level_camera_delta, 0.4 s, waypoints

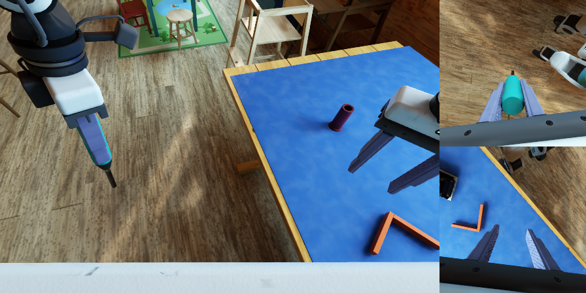R 287 357 176, 0 100 0, -80 0 60, 60. L -224 323 214, -16 98 -11, 62 2 -78, 33. Base. Head 0 56. Camera 605, 0 83 56, 100 0 0

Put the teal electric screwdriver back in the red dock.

R510499489499504500500 L512499507501504500467 B518498379
